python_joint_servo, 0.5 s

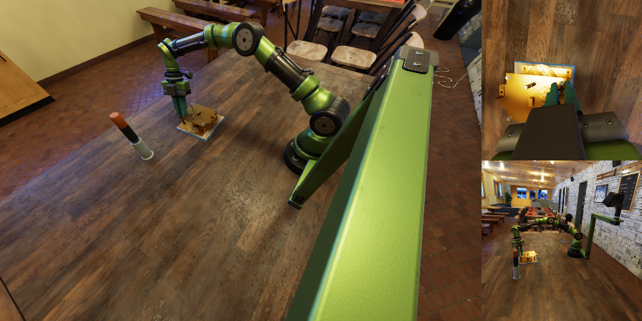R joints 3 60 19 51 -26 94 -132, 539 112 69, -18 29 -94, 93 36 -7, 14. Camera 18 441 534, 30 -46 -83, -84 -55 0
arm.servo_j([0.058, 1.045, 0.327, 0.894, -0.452, 1.646, -2.302])
arm.gripper.move(0.014)

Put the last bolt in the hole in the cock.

arm.servo_j([0.050, 1.040, 0.314, 0.798, -0.499, 1.777, -2.355])
arm.gripper.move(0.035)
